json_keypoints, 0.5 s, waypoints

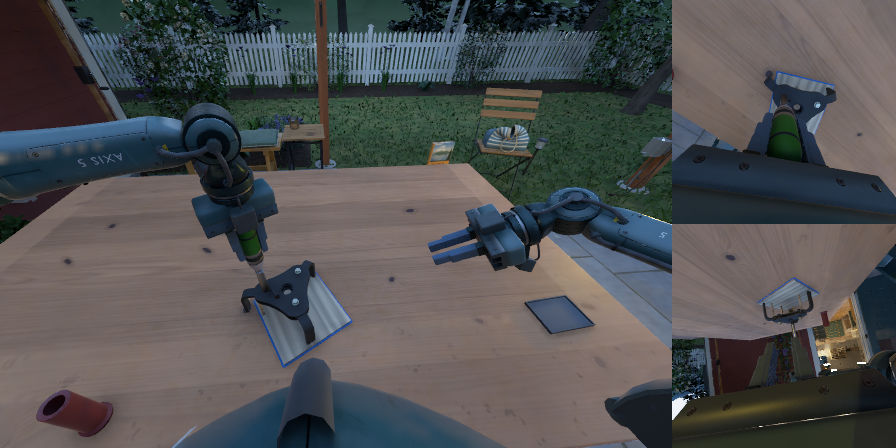R 402 -226 192, 10 86 -50, -99 11 -2, 21. L 422 121 212, 0 0 -100, 48 -88 0, 31. Base. Head -5 41. Camera 113 -7 530, 75 -6 -66, -8 -100 0
{"right": {"points": [389.7, -329.4, 251.8, 422.6, -228.3, 192.4, 381.4, -223.8, 191.6]}, "left": {"points": [421.2, 121.4, 332.1, 434.0, 98.9, 212.2, 409.3, 144.0, 212.1]}, "base": [0.0, 0.0, 0.000], "head": [-0.083, 0.717]}

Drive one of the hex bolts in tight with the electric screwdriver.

{"right": {"points": [390.1, -328.8, 252.3, 423.0, -228.1, 192.3, 381.8, -223.7, 191.4]}, "left": {"points": [421.3, 120.8, 326.3, 426.5, 112.5, 206.3, 416.8, 130.1, 206.4]}, "base": [0.0, 0.1, 0.000]}
